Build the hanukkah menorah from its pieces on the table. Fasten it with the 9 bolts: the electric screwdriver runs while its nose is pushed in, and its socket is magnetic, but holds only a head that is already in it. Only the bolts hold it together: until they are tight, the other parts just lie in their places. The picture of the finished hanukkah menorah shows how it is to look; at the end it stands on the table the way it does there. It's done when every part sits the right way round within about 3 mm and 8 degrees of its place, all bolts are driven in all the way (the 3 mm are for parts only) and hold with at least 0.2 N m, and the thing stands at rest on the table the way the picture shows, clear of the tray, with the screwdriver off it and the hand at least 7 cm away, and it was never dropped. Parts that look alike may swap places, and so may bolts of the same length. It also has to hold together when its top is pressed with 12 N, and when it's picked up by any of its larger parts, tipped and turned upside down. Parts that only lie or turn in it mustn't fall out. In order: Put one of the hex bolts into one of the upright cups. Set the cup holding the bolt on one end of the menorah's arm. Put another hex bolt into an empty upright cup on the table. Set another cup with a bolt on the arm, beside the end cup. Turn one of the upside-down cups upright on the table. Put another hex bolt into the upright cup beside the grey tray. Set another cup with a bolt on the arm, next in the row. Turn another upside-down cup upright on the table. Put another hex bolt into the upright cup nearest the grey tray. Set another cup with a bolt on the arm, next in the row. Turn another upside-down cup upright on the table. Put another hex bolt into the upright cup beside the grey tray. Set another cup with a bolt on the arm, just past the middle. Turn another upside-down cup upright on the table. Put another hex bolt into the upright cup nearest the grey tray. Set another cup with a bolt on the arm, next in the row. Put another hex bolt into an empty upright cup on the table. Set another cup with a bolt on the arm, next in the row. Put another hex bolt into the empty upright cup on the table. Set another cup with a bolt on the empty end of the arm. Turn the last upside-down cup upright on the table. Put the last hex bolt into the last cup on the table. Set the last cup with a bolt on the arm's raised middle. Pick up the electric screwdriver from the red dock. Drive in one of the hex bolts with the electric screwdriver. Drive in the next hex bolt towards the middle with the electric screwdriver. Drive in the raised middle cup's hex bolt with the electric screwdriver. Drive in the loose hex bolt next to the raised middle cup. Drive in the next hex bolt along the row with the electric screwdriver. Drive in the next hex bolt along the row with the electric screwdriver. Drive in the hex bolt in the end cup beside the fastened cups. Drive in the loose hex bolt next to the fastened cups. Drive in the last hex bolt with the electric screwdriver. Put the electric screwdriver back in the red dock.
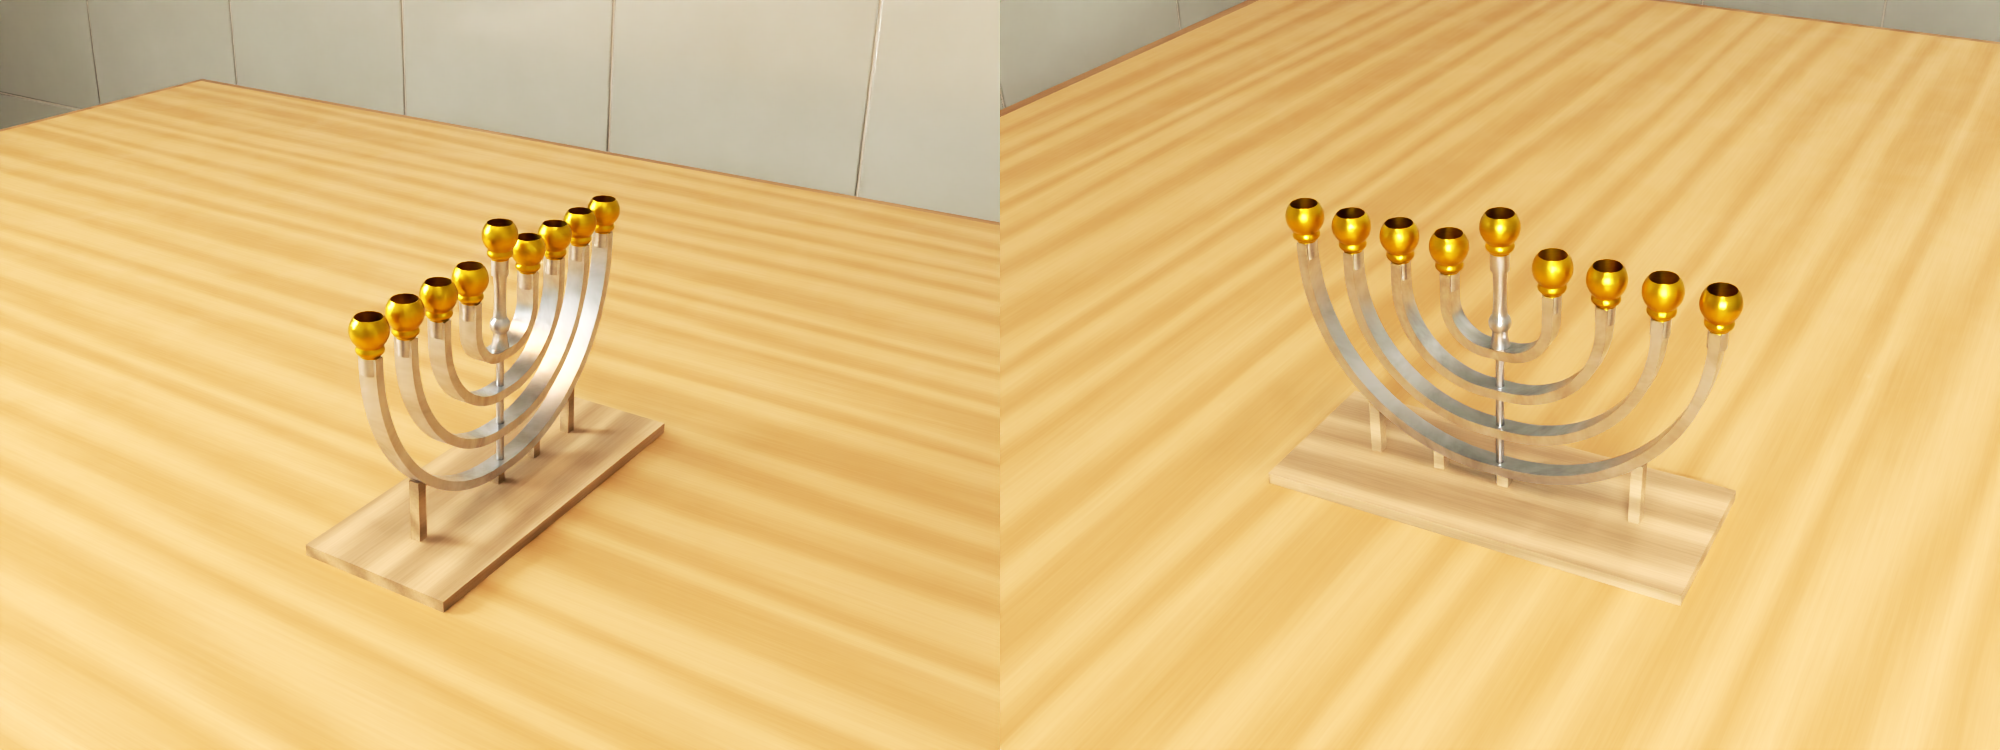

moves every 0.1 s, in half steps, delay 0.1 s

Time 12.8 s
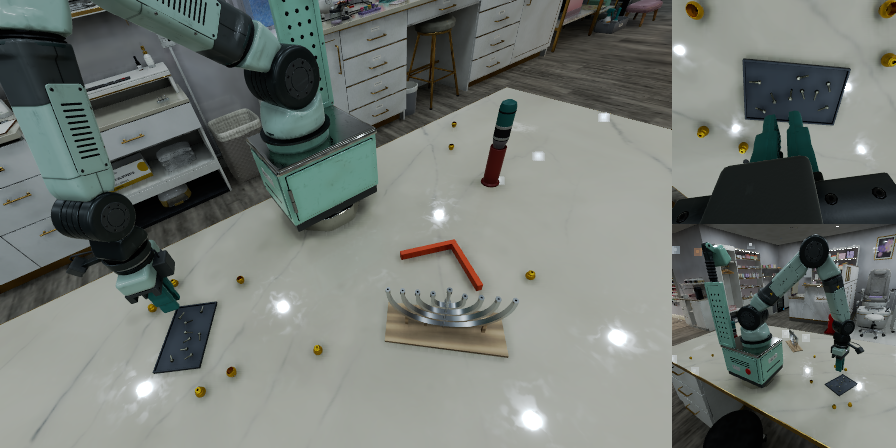C543 R397620332498600500535500406011e413488365

R485554513505482488500
R494536506502490494500
R498522504
hold
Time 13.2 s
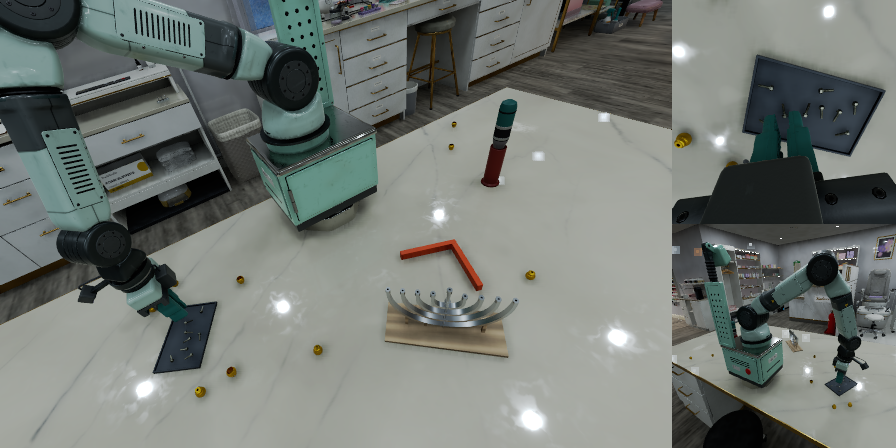C543 R394632334508600504548500412011e400500367

R500502500
hold
hold
hold
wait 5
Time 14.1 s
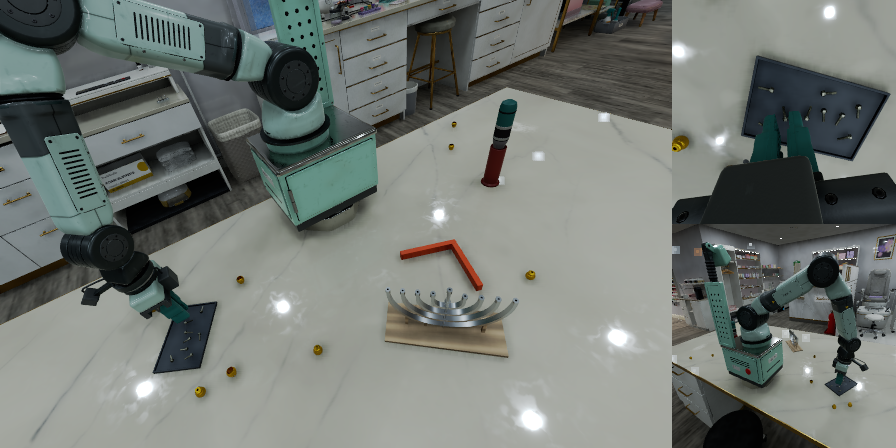C543 R394633335507600504548500412011e400501366

R500502500504500494500
R500504500509500485500
R502504502514502475500
R502504502516502469500
R502506500516502467500
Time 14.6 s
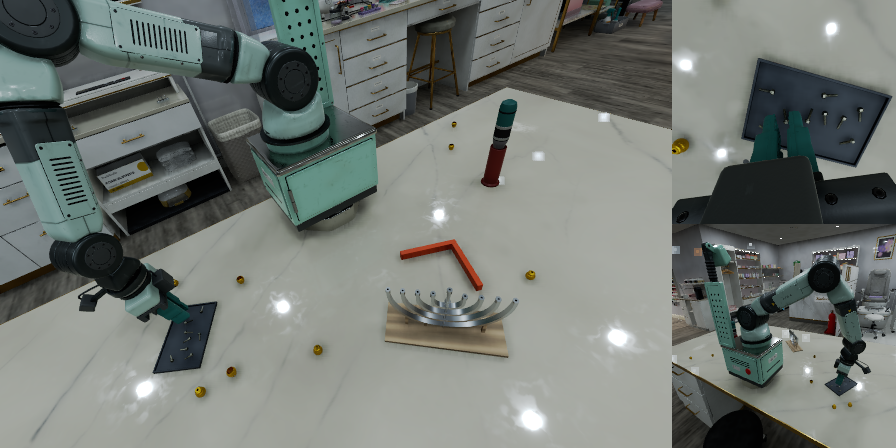C543 R394634335517598510547500412011e395505369

R500506500519500465500
R500506500519500465500
R500506500519502465500
R502506500519502465500
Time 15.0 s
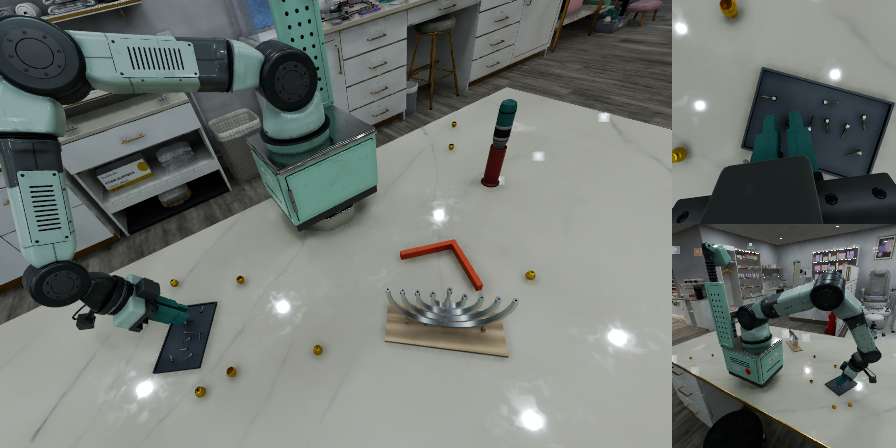C543 R394635335540589522547501412011e387519371

R500506500517502465500
R500510500516502467500
R500512500514502471500
R502514500509500481500
